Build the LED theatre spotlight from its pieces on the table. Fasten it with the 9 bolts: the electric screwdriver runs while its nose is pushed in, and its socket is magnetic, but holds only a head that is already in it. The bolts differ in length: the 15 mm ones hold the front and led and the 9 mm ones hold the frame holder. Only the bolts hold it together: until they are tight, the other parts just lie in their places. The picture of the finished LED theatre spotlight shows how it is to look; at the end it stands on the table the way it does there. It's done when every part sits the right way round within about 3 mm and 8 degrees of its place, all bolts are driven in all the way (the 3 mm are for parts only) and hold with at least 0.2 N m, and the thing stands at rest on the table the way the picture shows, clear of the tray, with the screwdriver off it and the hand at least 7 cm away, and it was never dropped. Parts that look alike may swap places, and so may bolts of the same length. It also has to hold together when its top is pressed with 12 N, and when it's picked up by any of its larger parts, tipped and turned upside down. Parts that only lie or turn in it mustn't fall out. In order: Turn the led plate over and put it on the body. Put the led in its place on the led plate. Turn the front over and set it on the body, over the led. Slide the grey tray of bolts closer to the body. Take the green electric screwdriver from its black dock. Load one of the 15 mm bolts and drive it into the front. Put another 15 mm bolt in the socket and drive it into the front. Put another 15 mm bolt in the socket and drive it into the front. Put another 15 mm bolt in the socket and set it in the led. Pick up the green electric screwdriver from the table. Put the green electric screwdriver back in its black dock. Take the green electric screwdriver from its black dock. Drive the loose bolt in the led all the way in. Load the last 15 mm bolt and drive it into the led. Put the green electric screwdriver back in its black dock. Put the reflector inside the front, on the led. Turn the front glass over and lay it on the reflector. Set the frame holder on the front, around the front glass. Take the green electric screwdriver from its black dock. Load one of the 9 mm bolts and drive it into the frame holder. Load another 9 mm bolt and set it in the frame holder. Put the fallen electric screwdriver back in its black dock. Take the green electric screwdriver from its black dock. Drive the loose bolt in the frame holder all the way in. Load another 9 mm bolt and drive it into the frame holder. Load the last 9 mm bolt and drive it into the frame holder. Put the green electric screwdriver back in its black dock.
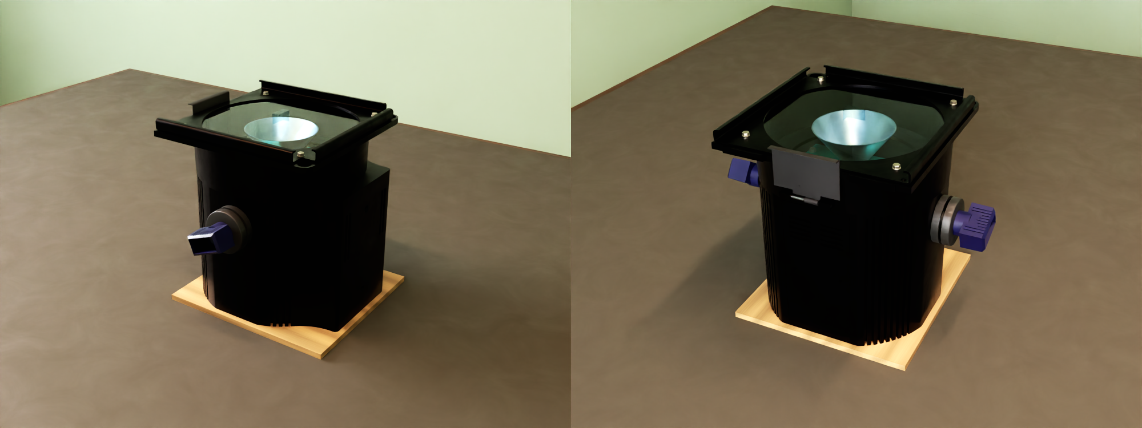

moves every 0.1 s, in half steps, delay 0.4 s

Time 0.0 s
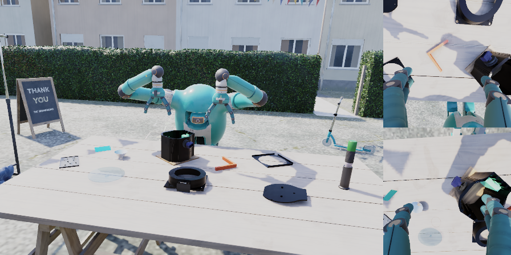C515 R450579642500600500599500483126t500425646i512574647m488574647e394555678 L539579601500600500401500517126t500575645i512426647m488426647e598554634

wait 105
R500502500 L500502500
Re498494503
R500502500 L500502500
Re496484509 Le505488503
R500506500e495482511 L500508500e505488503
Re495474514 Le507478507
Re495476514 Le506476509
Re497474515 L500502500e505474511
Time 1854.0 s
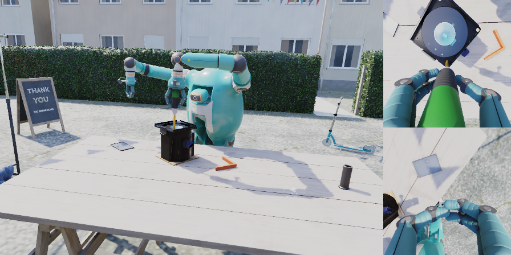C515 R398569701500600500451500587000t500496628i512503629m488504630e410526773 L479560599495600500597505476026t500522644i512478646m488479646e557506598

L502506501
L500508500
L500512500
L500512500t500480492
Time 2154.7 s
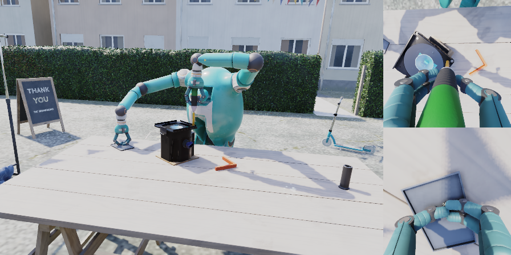C515 R388644670500600500587500549000t500495628i512505629m488506629e410558736 L505561621497600502597504476026t500522644i512478646m488479646e577503596

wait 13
Lt500479491
hold
hold
Li500517495
hold
hold
hold
hold
hold
hold
hold
hold
hold
hold
Ri500500501
hold
hold
Rm500499500
Ri500499500
hold
hold
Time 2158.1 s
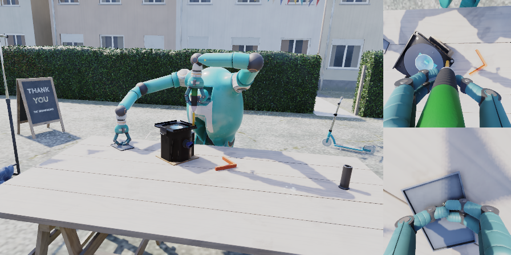C515 R388644670500600500587500549000t500495628i512505629m488505629e410558736 L505561621497600502597504476026t500521644i512478646m488479646e577503596

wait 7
Li500517494
R500500500
R500496500
R501488498498506499500
R507474497493526495500
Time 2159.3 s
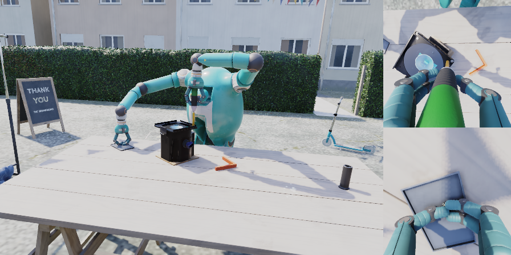C515 R388644670500600500587500549000t500495628i512505629m488505629e409558736 L505561621497600502597504476026t500521644i512478646m488479646e577503596

R513462499490548490500t500502500
R517456500484570484500e490476542
R523452499483584479500
R528454498484590474500
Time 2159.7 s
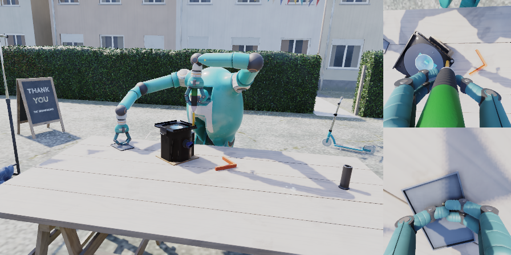C515 R389643670500600500588500548000t500495628i512505629m488505629e409558737 L505561621497600502597504476026t500521644i512478646m488479646e577503596

R532458496487590469500i500498499
R535458495490588466500
R539460496490588462500
R544462496494586457500e501482544
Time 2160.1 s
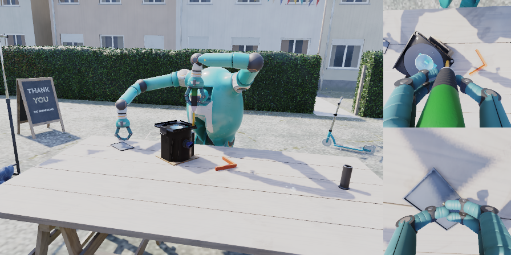C515 R393633670508599487600492501000t500495628i512505630m488505630e407553745 L505561621497600502597504476026t500521644i512478646m488479646e577503596

R545462495496584453500
R543462494498582450500
R543462494499580446500
R542462495501576442500
